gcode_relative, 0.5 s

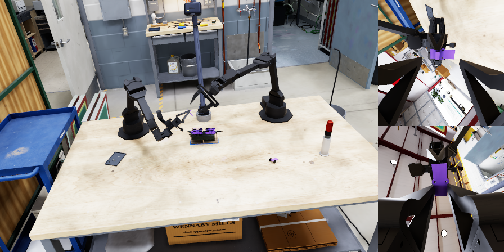R 347 -112 255, -33 81 48, -87 -6 -50, 19. L 339 -67 273, 33 -80 -50, 37 60 -71, 60. Camera 1719 -132 1003, -85 1 -52, 7 99 -9

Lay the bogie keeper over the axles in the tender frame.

T1 G91 G1 X0.0 Y0.0 Z0.0 A0.0 B0.0 C0.0 S16.7
T2 G91 G1 X2.6 Y-13.3 Z-11.4 A-0.3 B0.2 C0.1 S59.8
